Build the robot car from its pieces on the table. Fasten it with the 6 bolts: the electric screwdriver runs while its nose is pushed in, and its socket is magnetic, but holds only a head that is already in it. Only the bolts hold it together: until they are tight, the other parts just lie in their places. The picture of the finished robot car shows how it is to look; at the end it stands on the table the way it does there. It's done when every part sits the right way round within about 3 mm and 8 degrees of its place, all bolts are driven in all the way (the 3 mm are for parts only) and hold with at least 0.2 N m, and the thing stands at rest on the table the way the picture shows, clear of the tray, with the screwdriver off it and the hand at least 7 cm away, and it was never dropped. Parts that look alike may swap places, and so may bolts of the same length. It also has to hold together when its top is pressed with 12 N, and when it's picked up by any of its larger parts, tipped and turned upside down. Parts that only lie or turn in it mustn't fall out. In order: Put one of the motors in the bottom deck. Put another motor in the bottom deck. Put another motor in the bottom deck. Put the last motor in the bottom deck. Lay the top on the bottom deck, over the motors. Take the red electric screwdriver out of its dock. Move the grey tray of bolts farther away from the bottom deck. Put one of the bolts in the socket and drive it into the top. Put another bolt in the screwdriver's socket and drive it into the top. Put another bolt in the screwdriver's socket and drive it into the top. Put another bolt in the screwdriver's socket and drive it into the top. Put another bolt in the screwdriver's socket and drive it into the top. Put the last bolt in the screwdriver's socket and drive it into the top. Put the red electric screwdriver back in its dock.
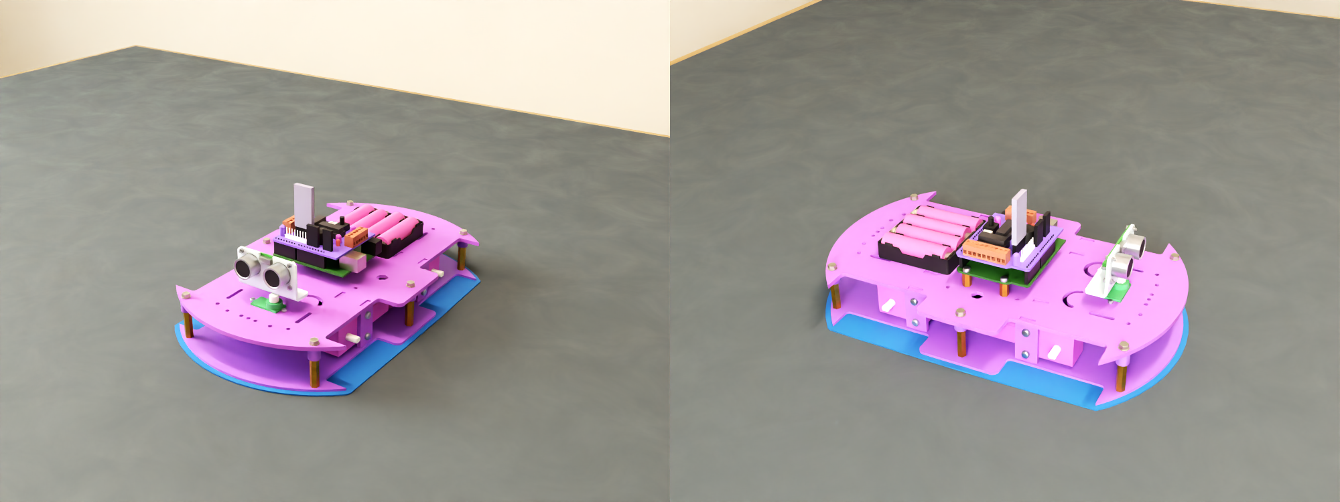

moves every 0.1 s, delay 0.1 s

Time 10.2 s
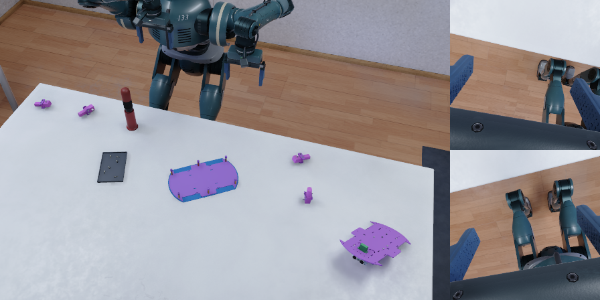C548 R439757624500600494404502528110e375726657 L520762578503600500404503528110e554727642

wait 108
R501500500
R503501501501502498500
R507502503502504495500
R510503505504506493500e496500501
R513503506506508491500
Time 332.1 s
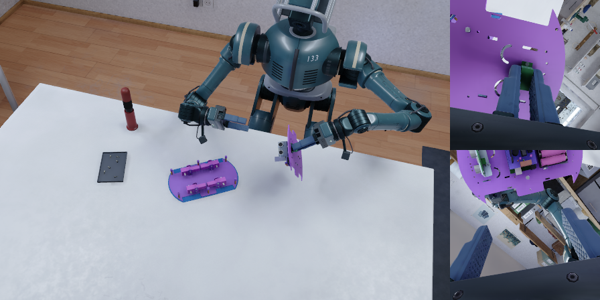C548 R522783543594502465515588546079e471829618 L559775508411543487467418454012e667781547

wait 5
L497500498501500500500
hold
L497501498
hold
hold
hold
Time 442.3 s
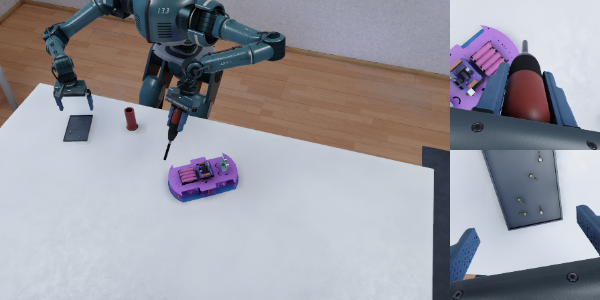C548 R353820604502600494400502496110e325782670 L460784541471585456418502558036e544739594

hold
hold
hold
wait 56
R499501501500500500460
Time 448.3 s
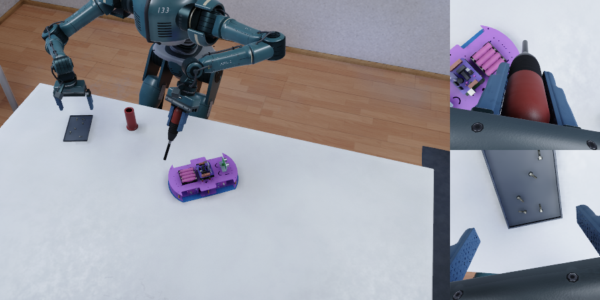C548 R353820604502600495400502496110e325782670 L460784541471585456418502558036e544739594

R495509502500500500460
R491517503500499500460
R490523504500499500460
R490525504499500500460
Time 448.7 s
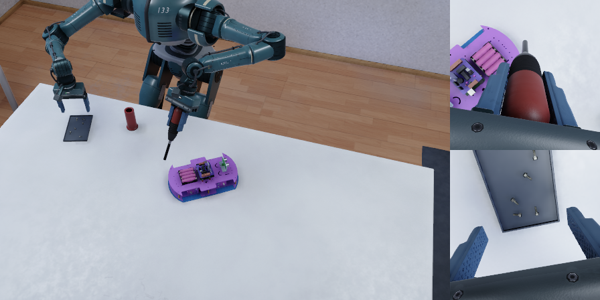C548 R351825605502600495400502495085e325783672 L460784541471585457418502558036e544739594

R493524503499500500460
R496521501500500500460
R498515500500500501460
R500510499500500500460
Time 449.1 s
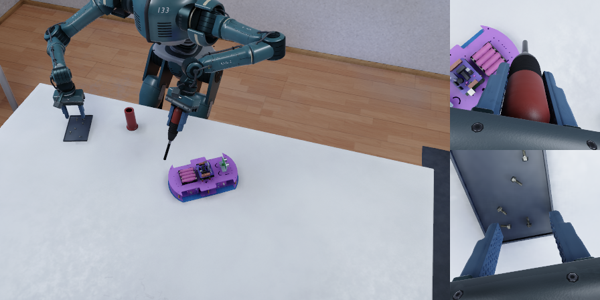C548 R348835606502600495400502495045e325786675 L460784541471585457418502558036e544739594

R500504500500500500467
hold
R500500500
hold
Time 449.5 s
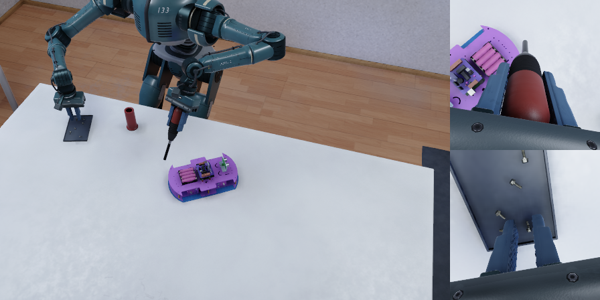C548 R348836606502600495400502495013e326787675 L460784541471585456418502558036e544739594

hold
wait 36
R500504500500499500500
R500508500500498500500
R500509501
